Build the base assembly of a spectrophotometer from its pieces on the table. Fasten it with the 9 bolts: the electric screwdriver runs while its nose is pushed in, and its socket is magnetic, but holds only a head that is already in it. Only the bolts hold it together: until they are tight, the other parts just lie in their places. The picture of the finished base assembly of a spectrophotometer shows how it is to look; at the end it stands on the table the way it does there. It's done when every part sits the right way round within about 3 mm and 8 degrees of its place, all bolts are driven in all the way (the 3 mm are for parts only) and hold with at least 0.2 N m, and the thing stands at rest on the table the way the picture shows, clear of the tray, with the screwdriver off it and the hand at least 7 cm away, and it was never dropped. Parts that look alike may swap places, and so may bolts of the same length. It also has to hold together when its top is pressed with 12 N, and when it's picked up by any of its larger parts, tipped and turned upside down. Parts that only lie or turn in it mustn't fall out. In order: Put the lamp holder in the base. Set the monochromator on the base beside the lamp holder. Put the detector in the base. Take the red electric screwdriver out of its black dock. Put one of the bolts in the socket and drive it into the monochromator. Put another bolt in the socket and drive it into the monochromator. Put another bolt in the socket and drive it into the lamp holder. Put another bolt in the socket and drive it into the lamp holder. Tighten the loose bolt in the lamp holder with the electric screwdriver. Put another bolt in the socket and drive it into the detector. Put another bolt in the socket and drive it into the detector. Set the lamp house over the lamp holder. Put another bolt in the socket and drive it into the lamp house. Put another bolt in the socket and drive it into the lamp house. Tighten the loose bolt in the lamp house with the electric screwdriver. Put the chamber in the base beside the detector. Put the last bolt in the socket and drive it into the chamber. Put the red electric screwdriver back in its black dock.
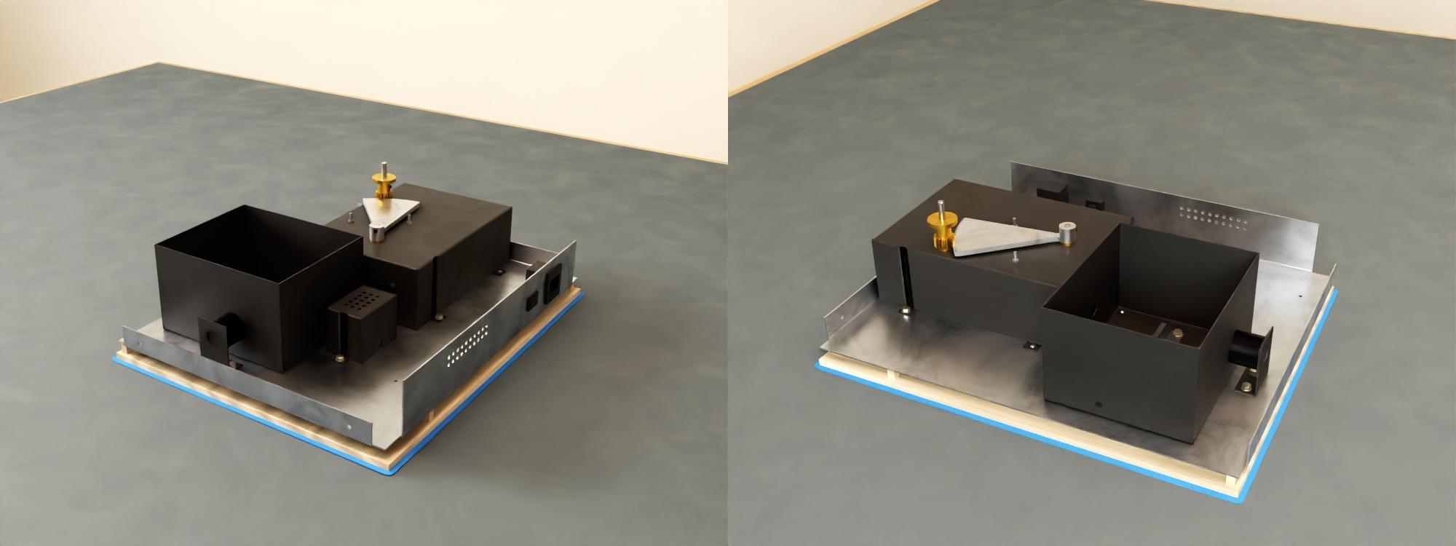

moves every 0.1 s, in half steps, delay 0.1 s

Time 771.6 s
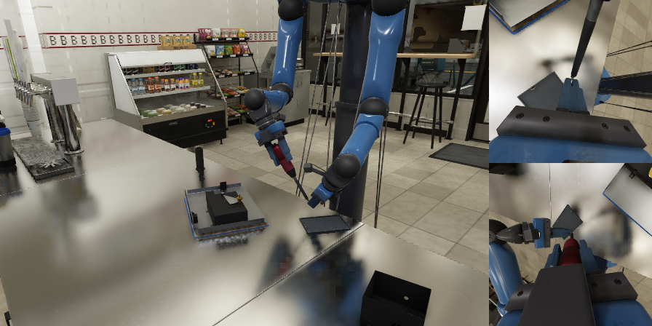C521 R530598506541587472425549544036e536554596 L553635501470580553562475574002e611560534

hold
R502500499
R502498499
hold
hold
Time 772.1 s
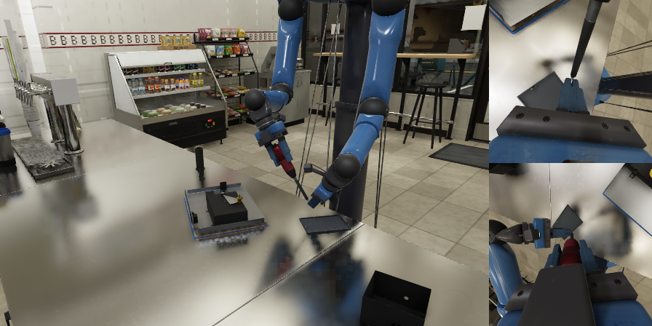C521 R530598506540587472425549544036e536554595 L553635501470580552562475574002e611560534

R502498503
R501498504
hold
R498500501
hold
R499498498
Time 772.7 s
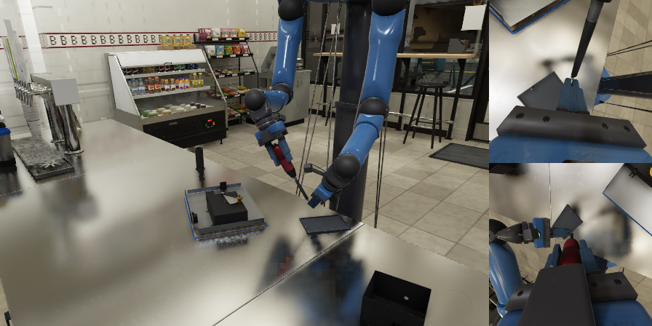C521 R530598506541587472425549544036e536554596 L553635501470580552562475574002e611560534

R500498497
R502498499
R503498500
hold
R504500502497494500500
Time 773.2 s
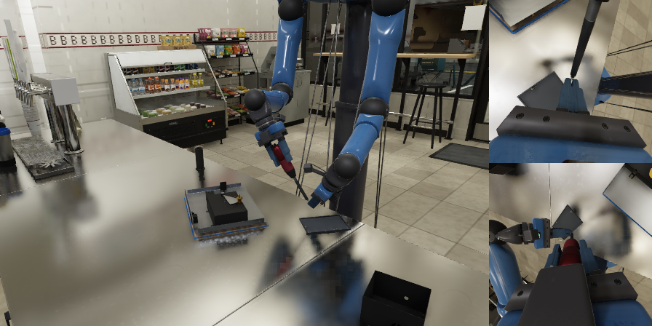C521 R530598506540587472425549544036e536554596 L553635501470580552562475574002e611560534

R504500502487476502500
R504500499476460505500
R504500499474454505500
R504498499474454505500
R506498501472454506500
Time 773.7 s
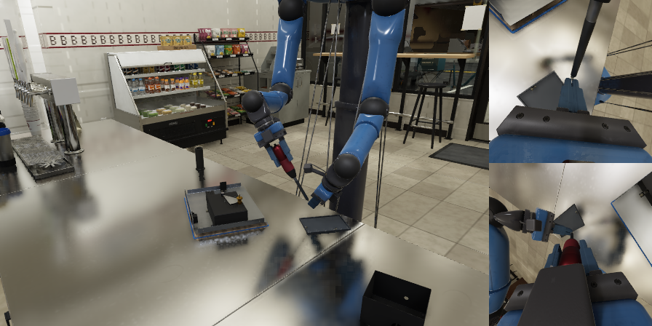C521 R530598506546584470414551511036e535554596 L553635501470580552562475574001e611560534

R506498501473454507500
R504498502473454507500
R504498502474454505500
R504498502474454505500
R504498502473452507500
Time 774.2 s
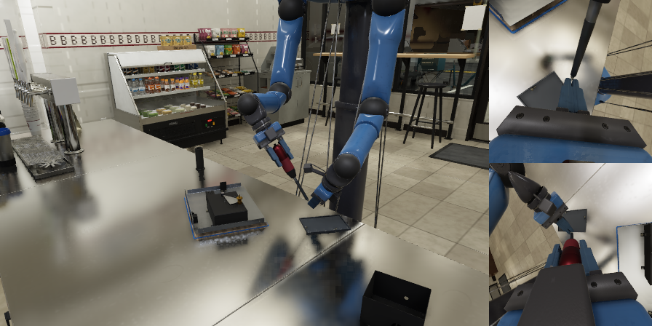C521 R531598506553580471417543465036e534554595 L553635501470580552562475574002e611560534

R504498502473454507500
R504500502481466504500
R502500499497496500500
R500500500515524496500
R500500500518530497500
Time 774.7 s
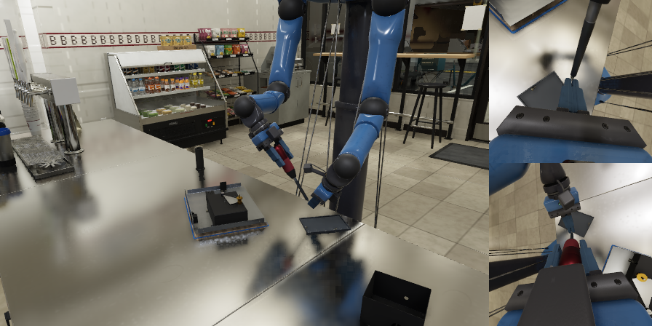C521 R531597506558577474429532437036e533553593 L553635501470580552562475574001e611560534

R500500500510522497500
R500500500502504499500
R502498499496492501500
hold
hold
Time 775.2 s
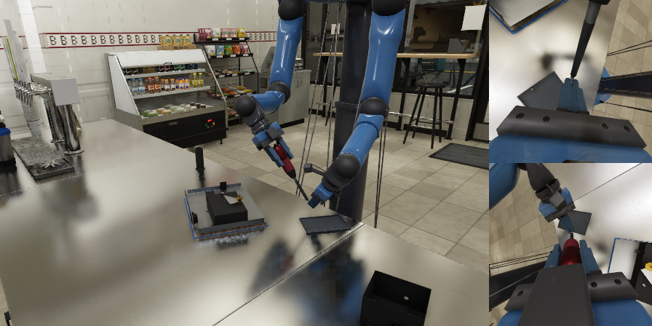C521 R531597506556578473424536445036e533553594 L553635501470580552562475574001e611560534

hold
hold
hold
R498496501
R498494501
